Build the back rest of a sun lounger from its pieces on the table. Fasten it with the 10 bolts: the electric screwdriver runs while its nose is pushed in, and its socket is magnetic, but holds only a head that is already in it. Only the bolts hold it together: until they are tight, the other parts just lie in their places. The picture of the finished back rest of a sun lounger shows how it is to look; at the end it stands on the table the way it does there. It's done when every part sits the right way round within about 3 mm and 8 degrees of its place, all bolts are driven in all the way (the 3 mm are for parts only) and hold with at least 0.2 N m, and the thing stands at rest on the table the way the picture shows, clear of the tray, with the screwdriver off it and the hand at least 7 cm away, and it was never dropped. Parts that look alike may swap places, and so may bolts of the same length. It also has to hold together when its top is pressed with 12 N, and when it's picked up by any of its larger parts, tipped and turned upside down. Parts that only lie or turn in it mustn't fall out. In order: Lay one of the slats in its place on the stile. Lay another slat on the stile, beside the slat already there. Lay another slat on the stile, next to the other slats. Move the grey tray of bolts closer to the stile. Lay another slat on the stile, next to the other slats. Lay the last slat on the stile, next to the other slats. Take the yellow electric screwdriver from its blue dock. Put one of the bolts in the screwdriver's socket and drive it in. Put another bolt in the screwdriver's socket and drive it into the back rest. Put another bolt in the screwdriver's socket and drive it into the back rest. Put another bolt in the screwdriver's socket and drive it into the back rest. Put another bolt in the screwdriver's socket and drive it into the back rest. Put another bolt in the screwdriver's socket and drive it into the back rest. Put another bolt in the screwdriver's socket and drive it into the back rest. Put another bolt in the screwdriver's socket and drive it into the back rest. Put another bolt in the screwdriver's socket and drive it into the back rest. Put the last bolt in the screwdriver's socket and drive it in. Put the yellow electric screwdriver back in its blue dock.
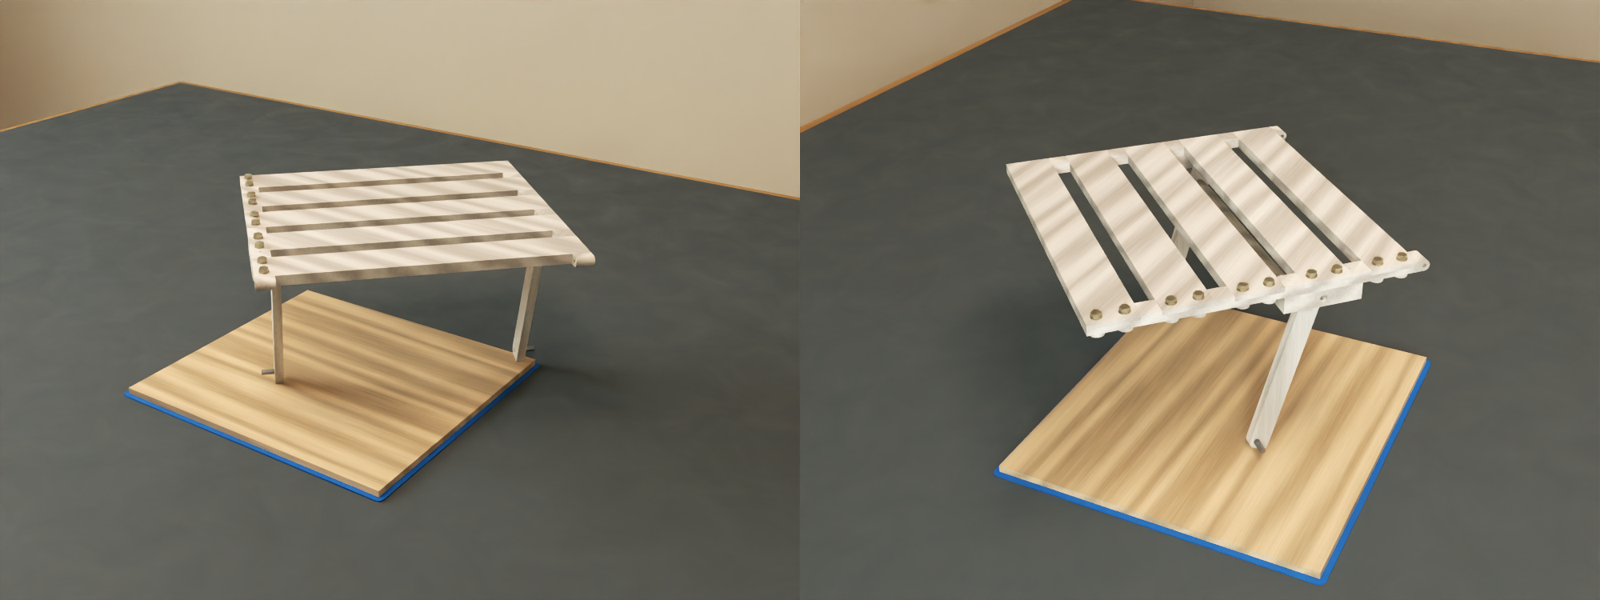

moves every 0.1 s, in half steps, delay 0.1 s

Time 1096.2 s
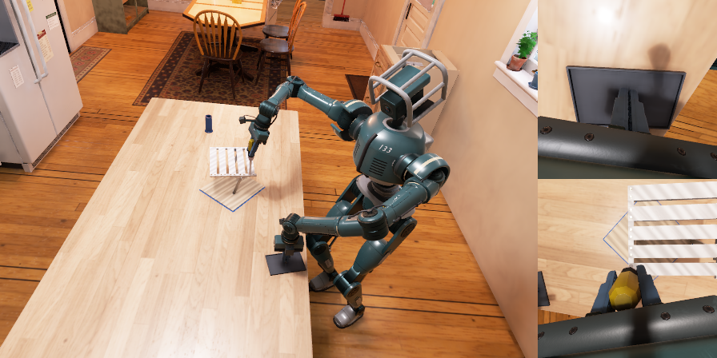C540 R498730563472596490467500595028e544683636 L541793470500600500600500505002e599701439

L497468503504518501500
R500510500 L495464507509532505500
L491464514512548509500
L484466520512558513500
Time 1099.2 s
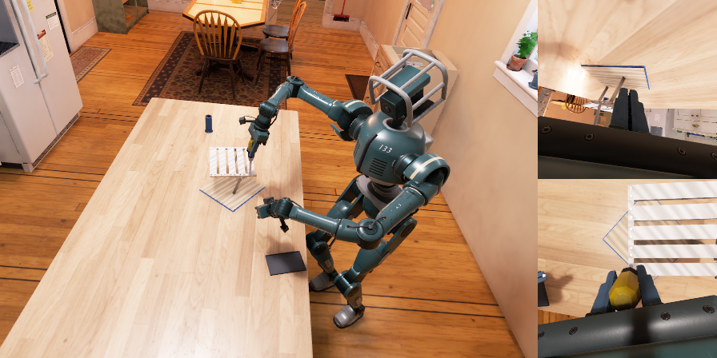C540 R498731563472596490467500594028e544683636 L513760508465567565412500453002e601716443

R499508502
R492508505497500490500
R482506508492500480500
R474508512489500473500
R469508514488500468500
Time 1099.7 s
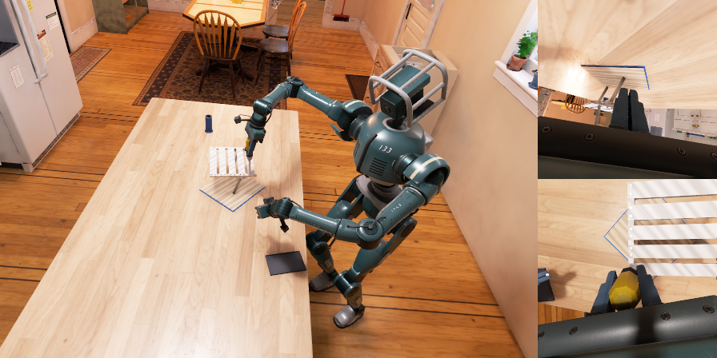C540 R495731564482597486467507594028e544684636 L513760508465567565412500453002e601716443

R467512514487500466500
R467514516487500466500
R469514514488500468500
R473510511489500473500
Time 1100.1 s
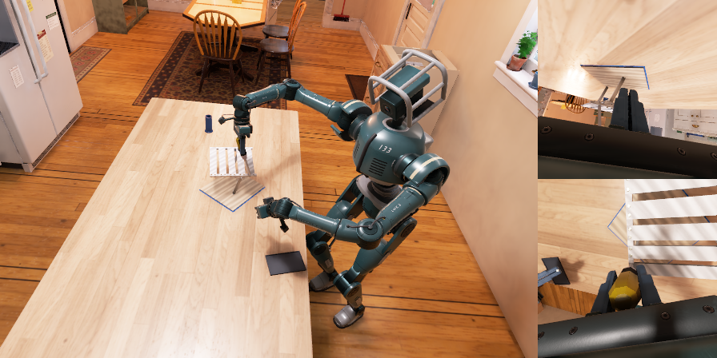C540 R488733567507597476472525593028e540685631 L513760508465568565412501453002e601716442

R482498508495500485500
R487486506498500495500
R490476505
R490476505
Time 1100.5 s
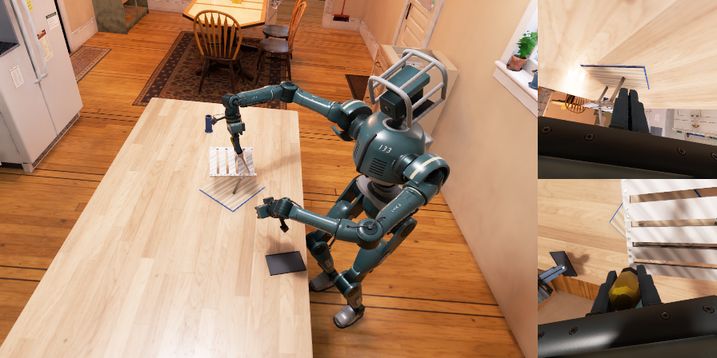C540 R484732569517595472474531591028e537685626 L513760508465568565412500453002e601716443

R493486502
hold
hold
hold
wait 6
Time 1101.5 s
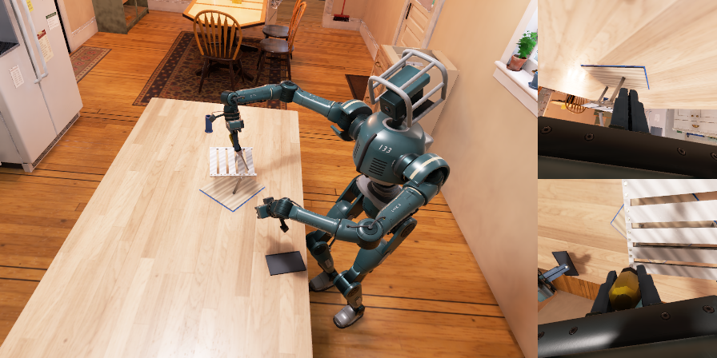C540 R483730569517595472474531591028e536684625 L513760508465568565412501453002e601716443

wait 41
R501494498
R500486494499504502500
R504474484499510502500
R511462464497516503500e503480503
R521456442494520504500
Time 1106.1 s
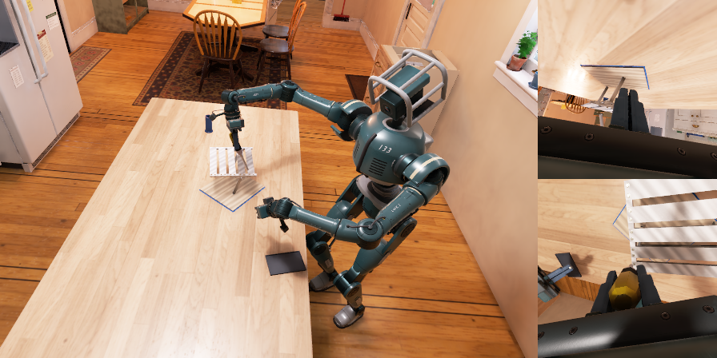C540 R483727568515595471478531592028e537684625 L513760508465568565412501453002e601716443

R532466424494524506500
R539480414492524505500
R544488407490522505500
R545500410492522504500e497492486
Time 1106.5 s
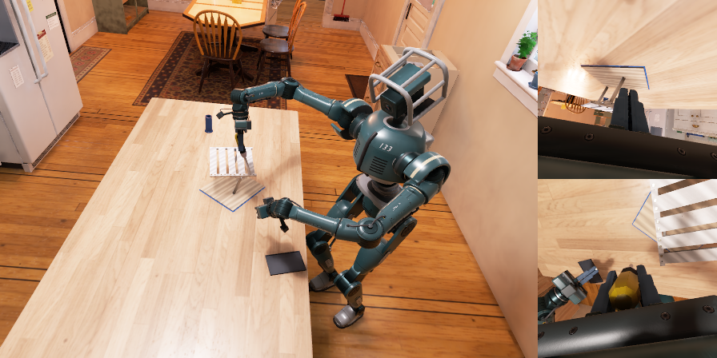C540 R490720552506594465492535593028e537680625 L513760508465567565412501453002e601716443

R545514412492524504500
R542522418490524503500
R535530434491520501500
R524534451493514502500
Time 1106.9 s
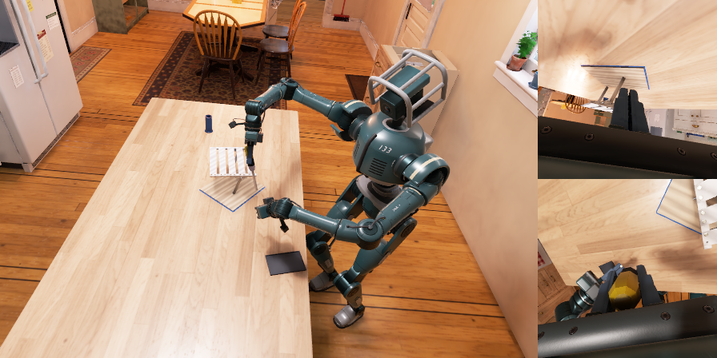C540 R501723531495591459509542591028e535680620 L513760508465567565412501453002e601716442

R513528471
R507514486498502499500
R504506495
hold
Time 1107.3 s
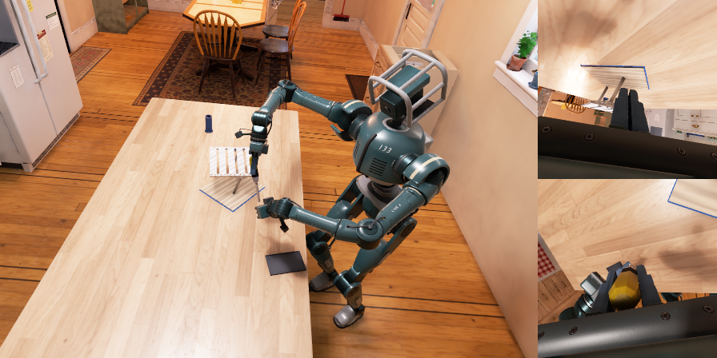C540 R503728525493590457513544589028e534681619 L513760508465568565412501453002e601716443

hold
hold
hold
hold
hold
hold
hold
hold
hold
hold
hold
R500498500
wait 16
L501496503
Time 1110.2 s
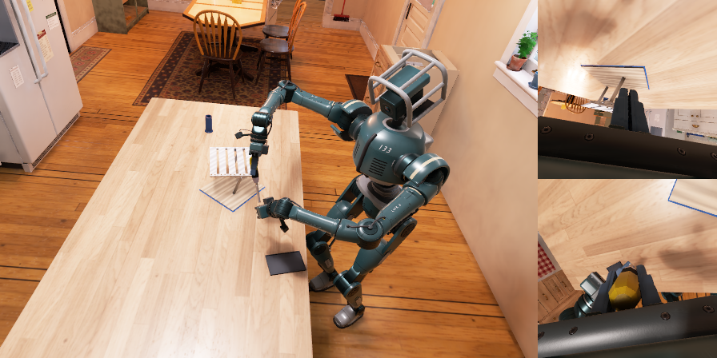C540 R503729525493590457513544589028e534681619 L513760508465567565412501453002e601716443

L500492506502502501500
L500490506
L500490506
L499490504
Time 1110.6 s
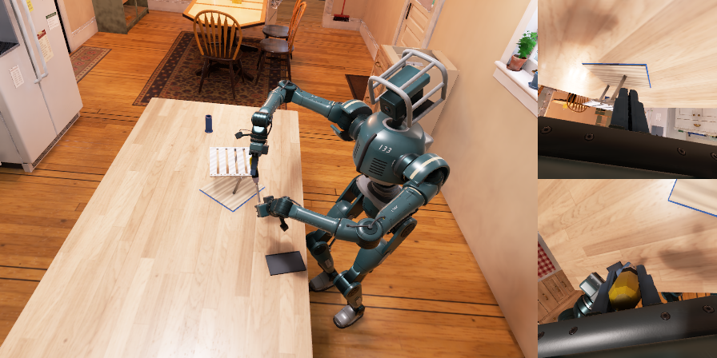C540 R503729525493590457513544589028e534681619 L513758509466567566412501453002e600716443

L499494504
L499496502499494502500
L499496502498488506500
L499496502497484509500
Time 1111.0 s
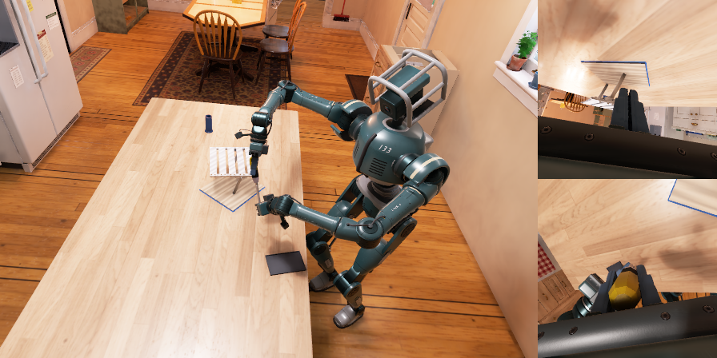C540 R503729526493590457513544589028e534681619 L513757510463567564413499451002e600715442

L499496502497482509500
L500498500497486508500
R500498500499502502500 L500498500
hold
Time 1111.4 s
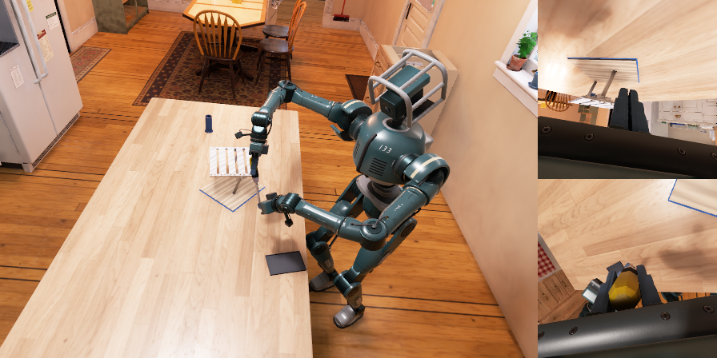C540 R503728525493590457513544589028e534681619 L513757510452566558419493442002e602713439

hold
hold
R500500500
hold
hold
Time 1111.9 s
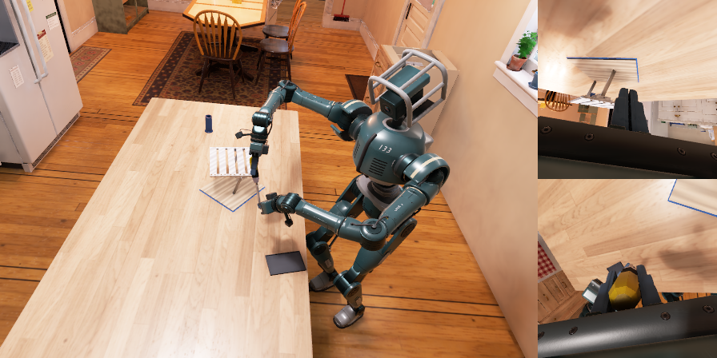C540 R503728526493590457513544589028e534681619 L513757510452566558419493442001e602713439

hold
hold
hold
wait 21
L500500500500500500514
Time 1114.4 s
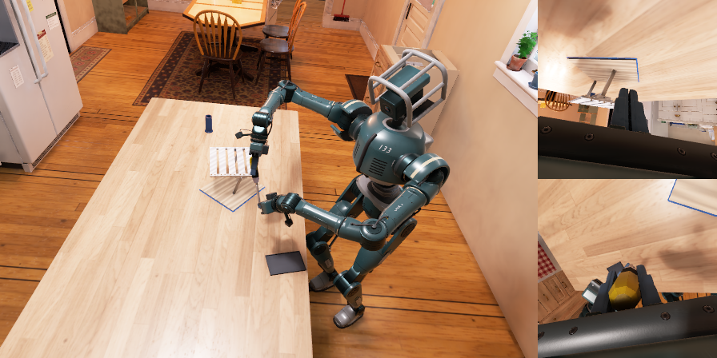C540 R503729526493590457513544589028e534681619 L513757510452566558419493442001e602713439

L500500500500500500511
hold
hold
hold
R499494502 L505498493
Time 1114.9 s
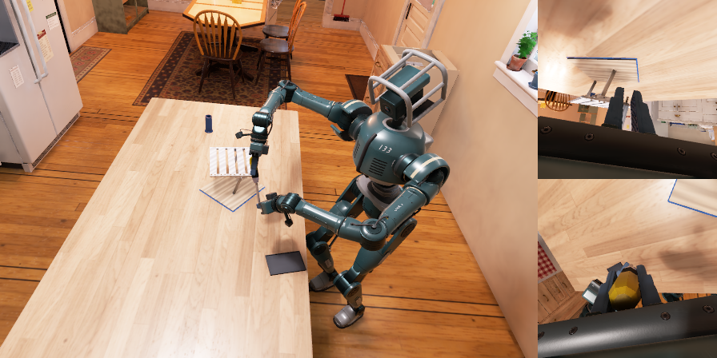C540 R503729526492590457513544589028e534681619 L513757510452566558419493442012e602713439

R498488506 L512498483498500499500e510486484
R495480513504500501500 L524494464492498499500
R494472523508500503500 L533490444485496499540
R493468536512500507500 L543486428480496497540
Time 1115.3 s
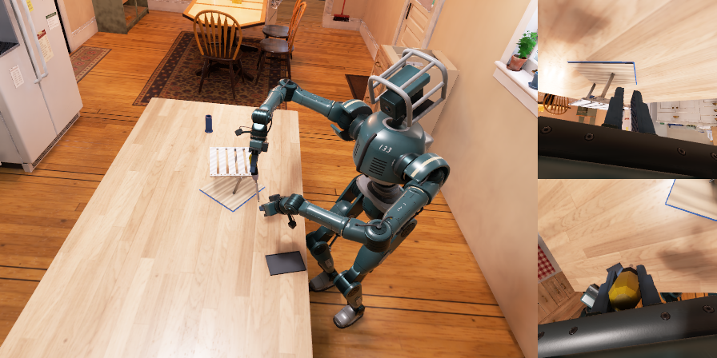C540 R502726528491591459513542590028e534680619 L516756504452568555420491441012e605710435

R494468547516500510500 L549482418474496497540
R498474559520500509500e514478520 L551482412472496496536
R500480566522500510500 L550480409474496497500
R502486566522500510500 L550478408474496495500
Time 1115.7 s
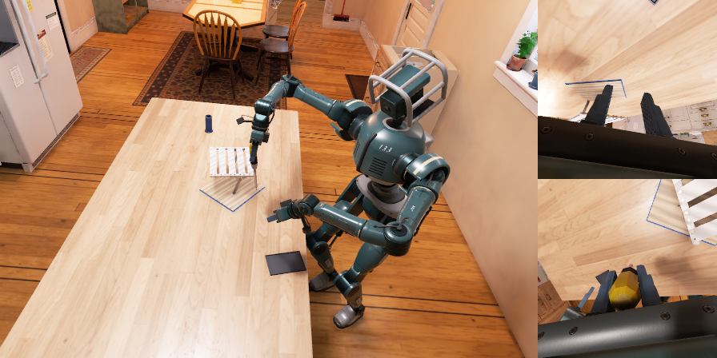C540 R501719539485594471510531595027e537676623 L527752486452578539421481441046e614701425

R503492567522500510500 L550480409474496495500
R505496570522500510500 L549480411474496495500
R505502570523500508500 L550478409474496495500
R505512561523500508500 L550478409474496495500
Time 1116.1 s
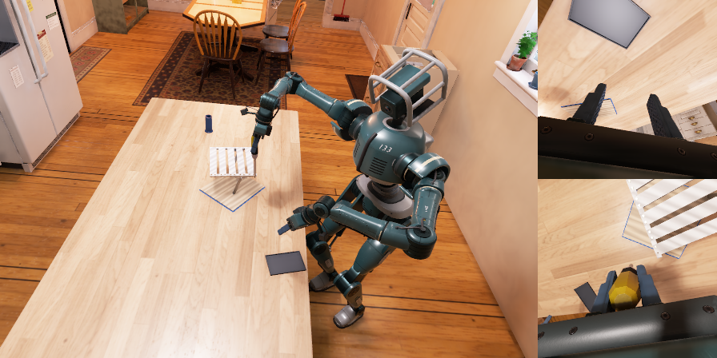C540 R502718556476597489508514599028e541676631 L540746464454587520423472443060e630692416

R505522551523500508500 L549478411472496494500
R504526536519500507500 L548476409473496492500e550470486
R501526520511502504500e503500503 L547474411473496492500
R502518507 L546476413471496492500
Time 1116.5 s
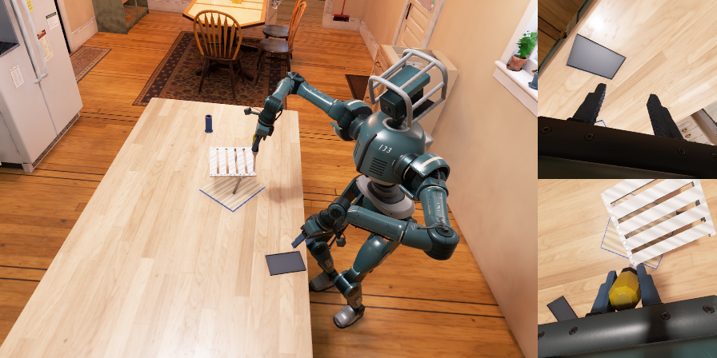C540 R502723564472596501508501600028e543677633 L550742447457590503423465447060e639688413

R502508501 L542480419471496492500
L533484438475496493500
L521488461481498493500
L509494480489498496500
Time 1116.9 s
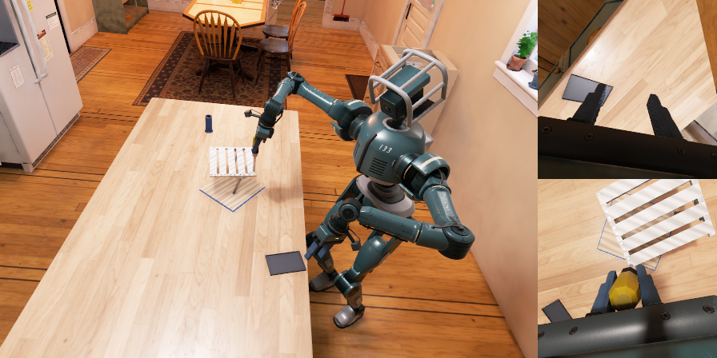C540 R503725564471596502509501600028e543677634 L558737432463591483422459452060e648684412

hold
hold
hold
hold
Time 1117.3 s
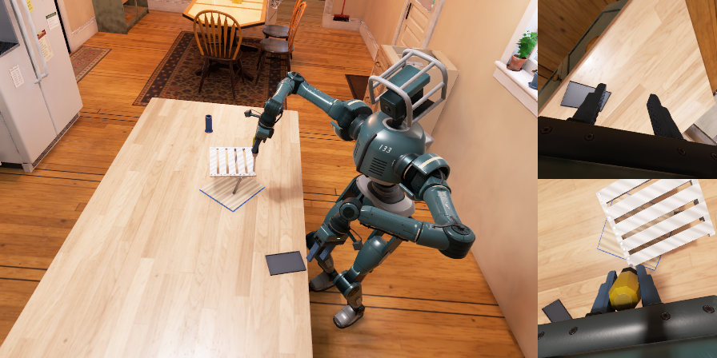C540 R502725564471596502509501600028e543677634 L559737431464591481422459453060e648684412

hold
hold
hold
hold
hold
L502500501
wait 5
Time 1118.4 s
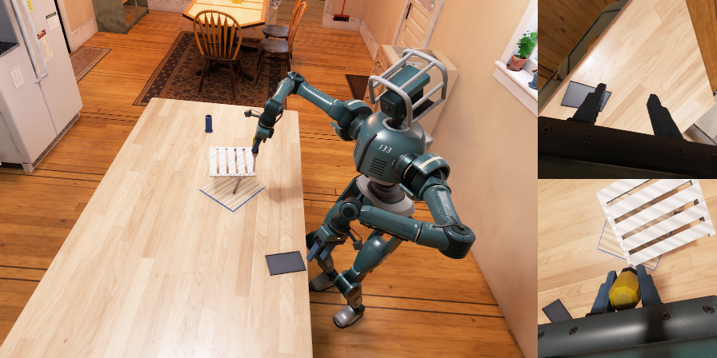C540 R502725564471596502509501600028e543677634 L559737431464591481422459453060e648684412

hold
hold
hold
hold
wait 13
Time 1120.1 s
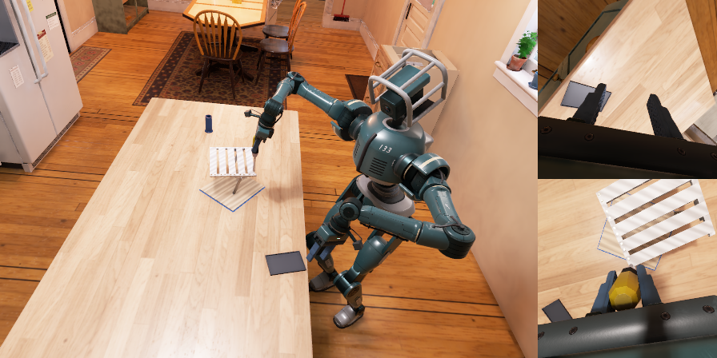C540 R502725564471596502509501600028e543677634 L559737431464591481422459453060e648684412

hold
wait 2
R500500500
R498506499
R498510499
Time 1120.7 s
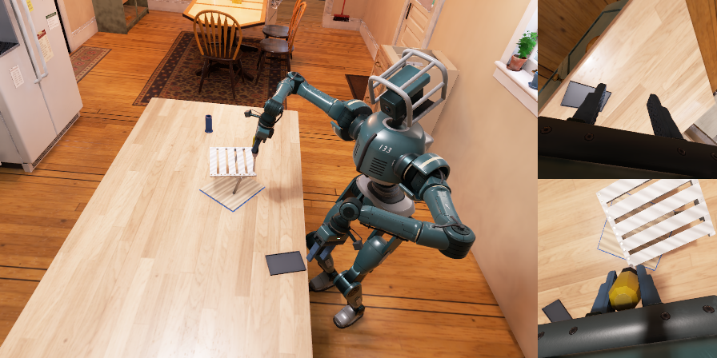C540 R502726564471596502509501600028e543677634 L559737431464591481422459453060e648684412

R500508500
R500506500
R500506500
R500504500
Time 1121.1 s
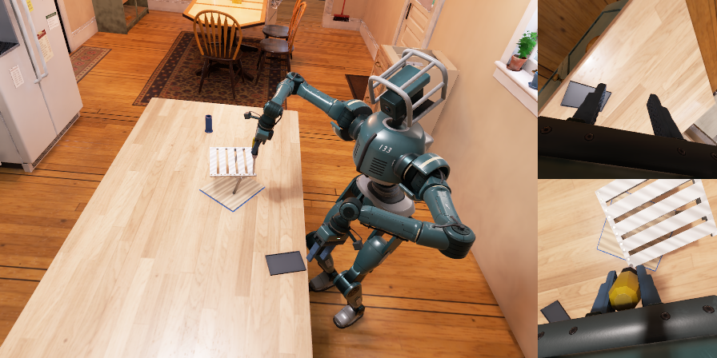C540 R502728564471596502509501600028e543678634 L559737431464591481422459453060e648684412

R500502500
hold
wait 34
R502500501
hold
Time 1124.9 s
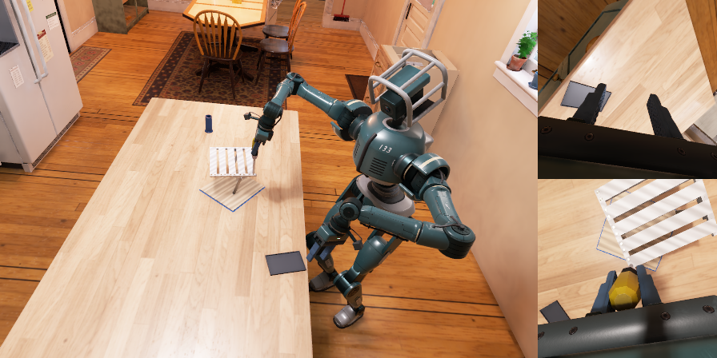C540 R502728564471596502509501600028e543678634 L559737431464591481422459453060e648684412

R503502499502500501500
R501504498
R500504500
R499504502
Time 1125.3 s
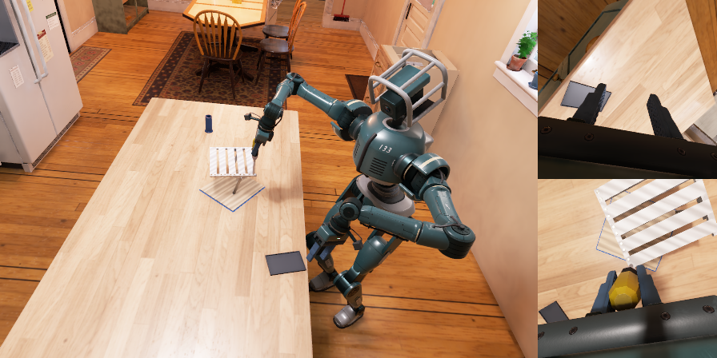C540 R502729564471596502509500600028e543678633 L559737431464591481422459453060e648684412

R499506502
R498508499
R498510499
R499510502
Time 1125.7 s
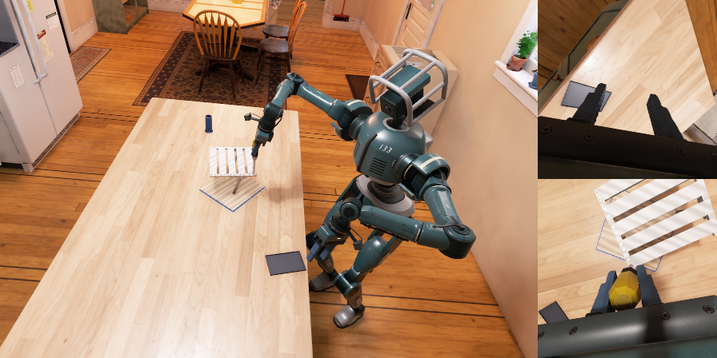C540 R502729564471596502509500600028e542678633 L559737431464591481422459453060e648684412

R499510502
R499510502
hold
hold
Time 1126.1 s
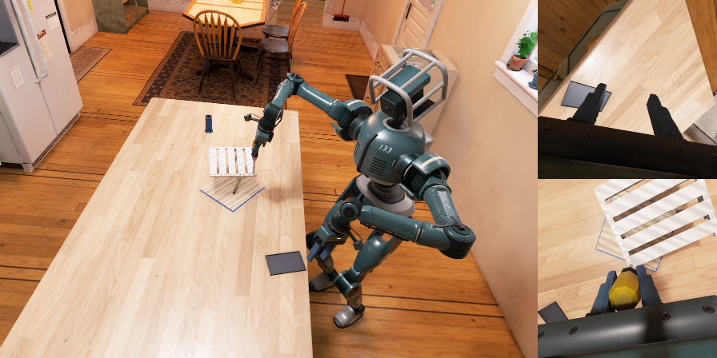C540 R502730564471596502508500600028e542679633 L559737431464591481422459453060e648684412

hold
hold
hold
hold
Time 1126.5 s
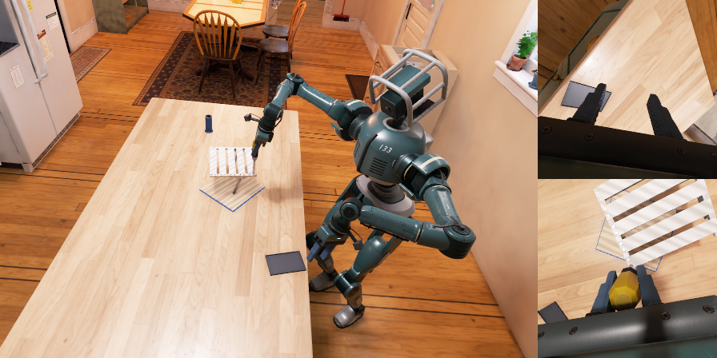C540 R502730564471596502508500600028e542679633 L559737431464591481422459453060e648684412

hold
hold
hold
hold
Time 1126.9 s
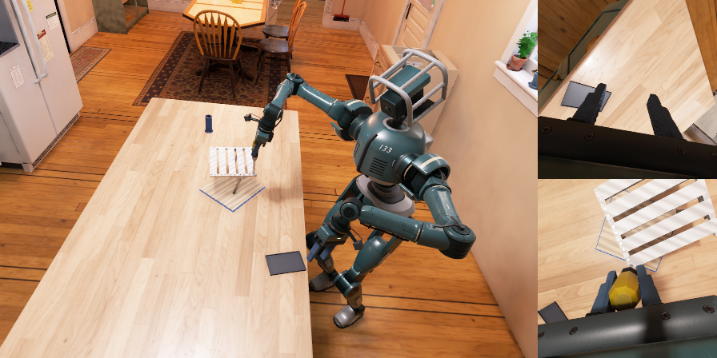C540 R502730564471596502508500600028e542679633 L559737431464591481422459453060e648684412

hold
hold
hold
hold
